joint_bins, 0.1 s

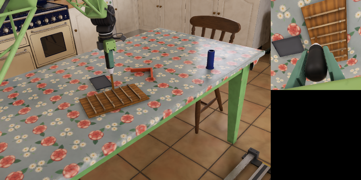R joints 2 51 74 0 54 48, 1029 -30 160, 1 -1 -100, -75 -66 0, 36. Torso joints 609. Base. Camera 28 -458 633, 83 26 -50, 25 -96 -7

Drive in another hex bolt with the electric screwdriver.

128 128 128 128 128 128 0 128 128 128 128
